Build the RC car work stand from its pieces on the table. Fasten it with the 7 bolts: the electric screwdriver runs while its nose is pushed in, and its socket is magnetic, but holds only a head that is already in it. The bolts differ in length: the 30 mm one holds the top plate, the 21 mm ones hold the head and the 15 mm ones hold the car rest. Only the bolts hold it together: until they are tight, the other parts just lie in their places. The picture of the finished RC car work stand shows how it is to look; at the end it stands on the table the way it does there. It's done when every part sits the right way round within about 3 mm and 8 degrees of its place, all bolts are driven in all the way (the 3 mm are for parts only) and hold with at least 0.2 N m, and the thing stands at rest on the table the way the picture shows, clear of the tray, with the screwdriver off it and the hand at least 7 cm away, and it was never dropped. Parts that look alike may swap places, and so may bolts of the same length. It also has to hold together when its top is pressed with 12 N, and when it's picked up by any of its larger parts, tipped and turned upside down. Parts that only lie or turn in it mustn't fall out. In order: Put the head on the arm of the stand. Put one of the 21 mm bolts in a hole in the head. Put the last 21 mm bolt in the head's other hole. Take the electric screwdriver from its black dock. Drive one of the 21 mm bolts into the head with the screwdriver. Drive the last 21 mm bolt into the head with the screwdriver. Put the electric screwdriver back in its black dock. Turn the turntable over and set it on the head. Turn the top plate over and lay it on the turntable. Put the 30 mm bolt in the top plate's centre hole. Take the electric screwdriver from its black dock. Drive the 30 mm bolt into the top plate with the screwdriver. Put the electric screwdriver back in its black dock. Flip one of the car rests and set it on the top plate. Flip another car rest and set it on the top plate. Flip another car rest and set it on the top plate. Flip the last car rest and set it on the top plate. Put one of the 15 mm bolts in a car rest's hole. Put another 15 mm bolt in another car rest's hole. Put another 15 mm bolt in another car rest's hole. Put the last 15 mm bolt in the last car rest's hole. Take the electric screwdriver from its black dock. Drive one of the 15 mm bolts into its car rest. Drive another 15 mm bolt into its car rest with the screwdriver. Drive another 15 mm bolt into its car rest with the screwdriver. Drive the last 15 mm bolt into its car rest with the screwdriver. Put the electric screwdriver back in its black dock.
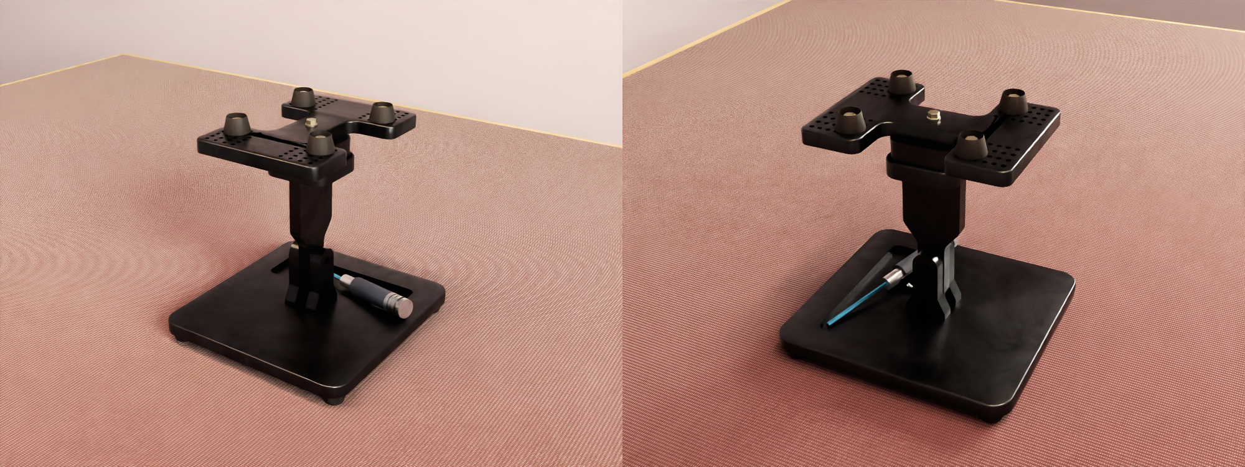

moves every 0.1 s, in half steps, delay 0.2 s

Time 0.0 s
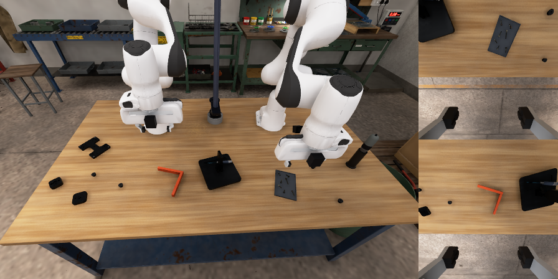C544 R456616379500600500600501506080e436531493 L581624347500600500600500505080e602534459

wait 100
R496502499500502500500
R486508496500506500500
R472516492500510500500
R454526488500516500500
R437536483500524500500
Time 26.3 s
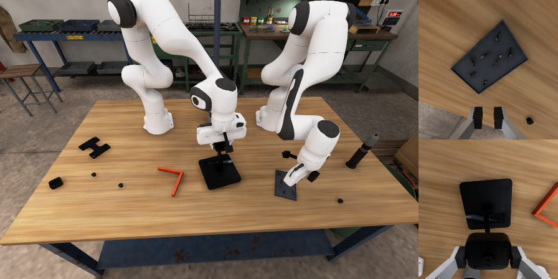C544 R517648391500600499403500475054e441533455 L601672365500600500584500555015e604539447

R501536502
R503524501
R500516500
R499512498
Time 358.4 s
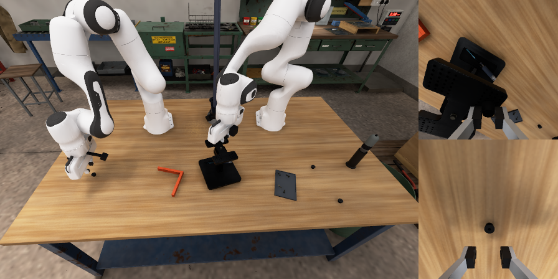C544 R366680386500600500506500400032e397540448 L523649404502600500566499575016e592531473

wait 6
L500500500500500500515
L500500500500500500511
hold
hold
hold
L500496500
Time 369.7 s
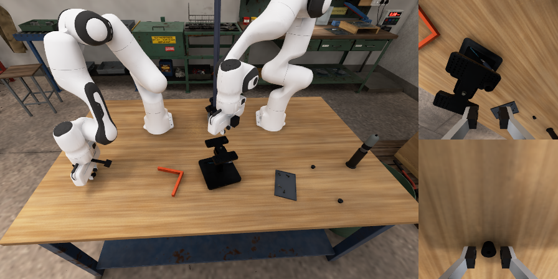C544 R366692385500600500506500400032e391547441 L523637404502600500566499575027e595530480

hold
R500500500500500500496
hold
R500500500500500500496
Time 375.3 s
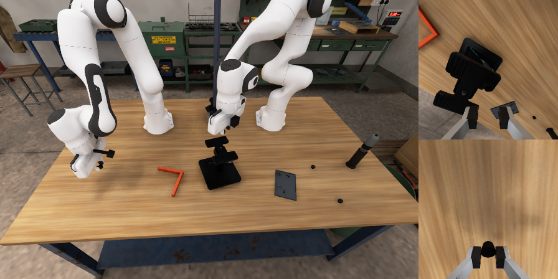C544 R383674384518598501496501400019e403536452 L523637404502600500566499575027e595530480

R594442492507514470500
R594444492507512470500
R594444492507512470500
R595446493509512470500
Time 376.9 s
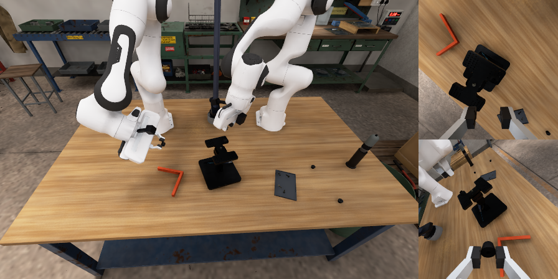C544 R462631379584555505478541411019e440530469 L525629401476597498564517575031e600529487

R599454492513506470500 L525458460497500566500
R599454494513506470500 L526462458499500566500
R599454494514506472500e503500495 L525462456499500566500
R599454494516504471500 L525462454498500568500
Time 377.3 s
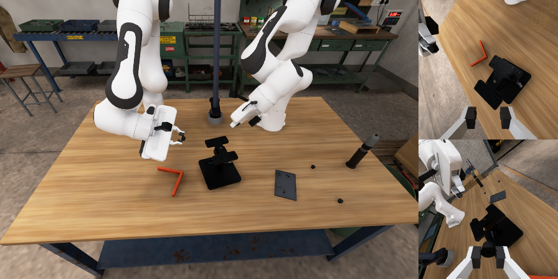C544 R483622377593536505484553417019e441530470 L530620393434575496549547573031e608529490

R599458494516504471500 L520462453498502568500
R599462494515504470500 L515462451499502566500
R593464494512502473500 L508466455499502559500
R583470495511502477500 L499472460498500551500
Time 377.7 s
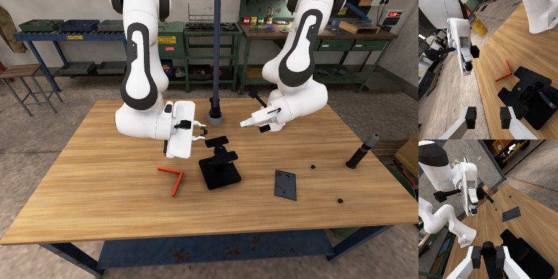C544 R503613376598517506493564424019e440530467 L535612384407536495522566572031e611529484

R565478497509502484500 L492482471498500539500
R544486500507502489500 L490490482499502523500
R523494499 L491496492500502513500
R511498501501500497500
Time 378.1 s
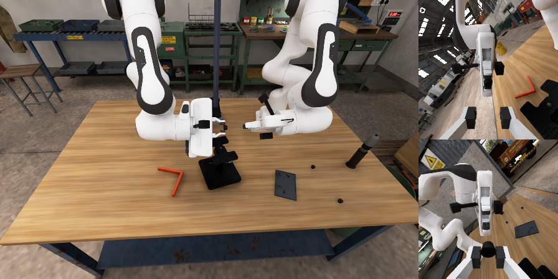C544 R519607375600503506502570429019e436531461 L534607376400505494499571570031e606530473

hold
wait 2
L500500500
hold
hold
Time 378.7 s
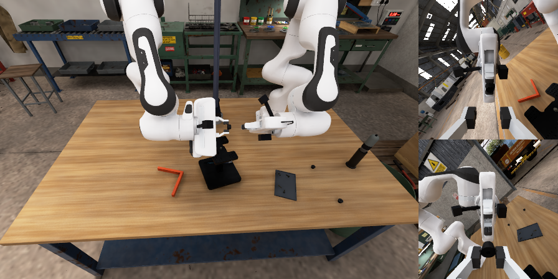C544 R521607375600501505503571429019e435531459 L534606375400501494497571570031e604530470

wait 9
L496500501
L492500501
L484502501
L473504501
L465504501
L464502499
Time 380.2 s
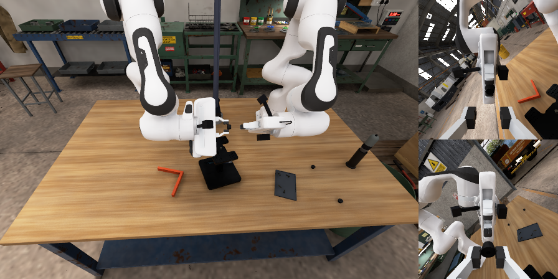C544 R521607375600501505503571429019e435531459 L532606375400501495497571570031e604531470

L468500498
L472500499
L479502501
L487502500
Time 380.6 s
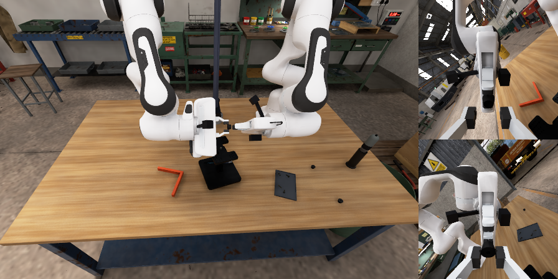C544 R521607375600501505503571429019e435531459 L525607375400501495497571570031e601531468

hold
hold
L500498500500500500496
hold
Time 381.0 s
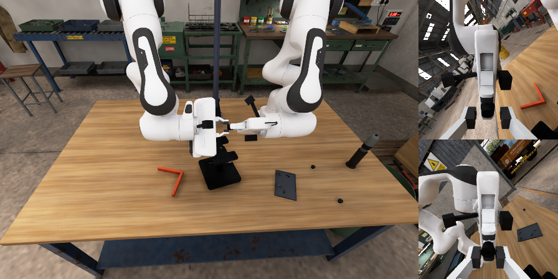C544 R521607375600501505503571429019e435531459 L522607375400501495497571570031e600531468

hold
L500500500500500500496
hold
L500500500500500500496
hold
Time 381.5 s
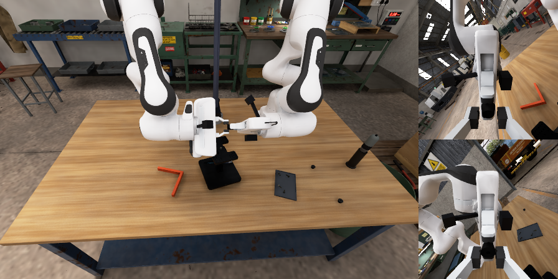C544 R521607375600501505503571429019e435531459 L522607375400501495497571570024e600531468

L500500500500500500496
hold
L500500500500500500496
hold
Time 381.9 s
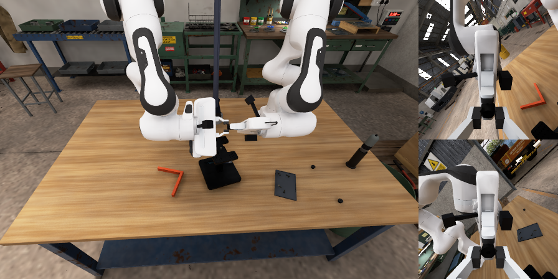C544 R521607375600501505503571429019e435531459 L522607375400501495497571570017e600531468

hold
hold
L500500500500500500506
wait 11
R500500500500500500515
R500500500500500500513
hold
hold
hold
hold
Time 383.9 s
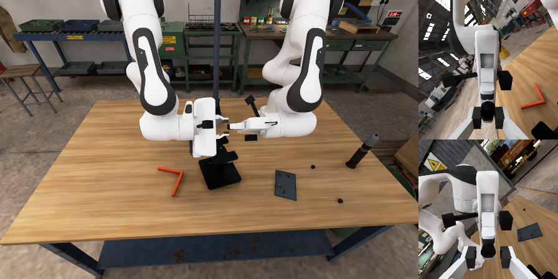C544 R521607375600501505503571429032e435531459 L522607375400501495497571570017e600531468

hold
R496500499
R489500499
R480500498 L504500501
R472500499 L509500501
R463502498 L520500502
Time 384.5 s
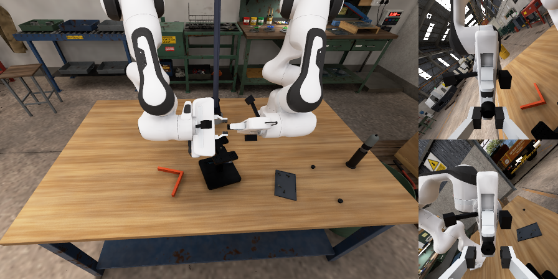C544 R520607375600501505503571429032e435531459 L522607375400501495497571570017e600531468

R461500498 L528500503
R470500498 L530500501
R480500498 L523500499
R489500499 L513500500
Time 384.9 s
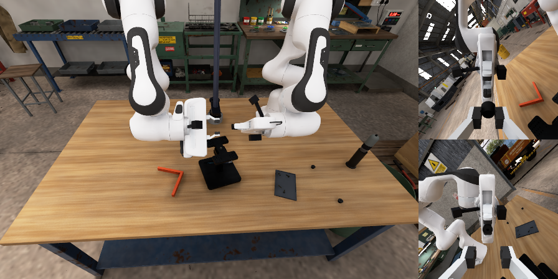C544 R513607375600501505503571429032e436531462 L525607376400501494497571570017e602531469

L506498500
hold
L500500500
hold
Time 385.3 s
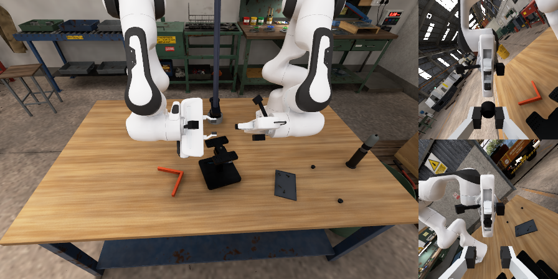C544 R510607375600501505503571429032e436531462 L529607376400501494497571570017e603531469

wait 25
R494502500498500501500 L503502501499500496500
R484502501492500503500 L509504501495500491500
R463504502482498508500 L512512504489502480500
R440508503469496515500e528498533 L513522508480504467500
R419510504455494524500 L509530514473506452500
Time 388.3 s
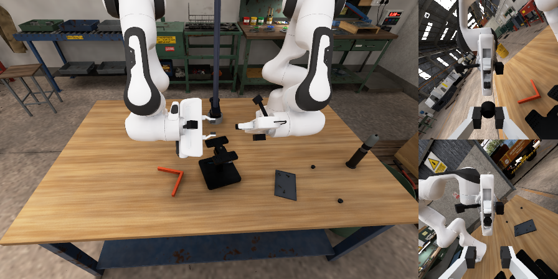C544 R509607375600502505503569428032e436531463 L529607376400504495499572569017e603530470

R408514510441490531500 L506536517468510441500
R400516510431486534500 L499540517466514436500
R396518512430480536500 L496542514465518434500
R397518514432476537500 L494540513467522433500
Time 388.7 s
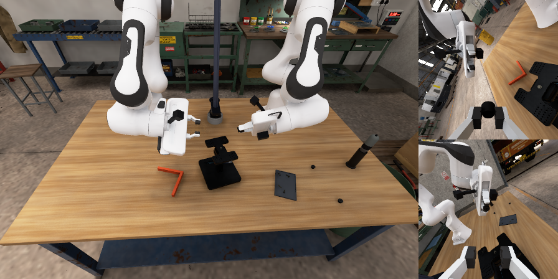C544 R494609376598519506497543410032e443531471 L531613379406533496526579555017e606529476

R397516514434470537500 L492540513469526434500
R397516514437464538500e526508521 L491540511472530436500
R394518512439460537500 L491542511476534434500
R395520514441458539500 L493542511482536434500
